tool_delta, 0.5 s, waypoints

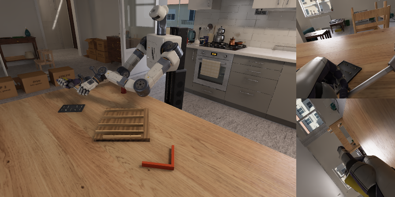R -617 397 1176, -31 -75 -58, -70 60 -40, 0, tips 68 94 79, 23 56 93, 5 49 88, -11 45 83, -29 49 77. L -464 506 1112, -50 86 1, 42 24 87, 0, tips 14 -42 106, 19 -52 108, 6 -44 68, -10 -41 61, -22 -40 55. Base. Camera 564, 1 43 90, 100 -1 0

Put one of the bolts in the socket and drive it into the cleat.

R498498503500504500500t497501502i499498495m500499494r500499495l500500498 L489502497500500500501t505498500i501504497m500500500r500500501l500500501 B500501500
